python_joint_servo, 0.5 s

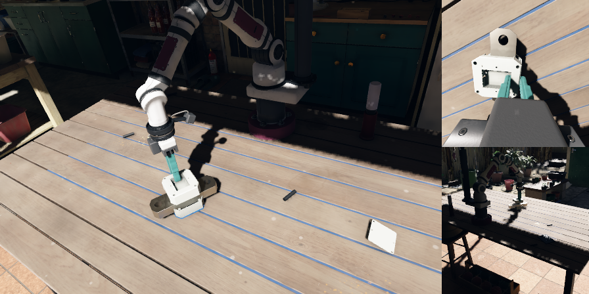R joints 11 40 93 -15 55 5, 434 -82 91, -1 -1 -100, -50 -87 1, 17. Camera 872 454 650, -63 -51 -59, -54 83 -14
arm.servo_j([0.183, 0.693, 1.620, -0.264, 0.961, 0.092])
arm.gripper.move(0.017)

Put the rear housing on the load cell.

arm.servo_j([0.186, 0.710, 1.627, -0.274, 0.931, 0.105])
arm.gripper.move(0.000)
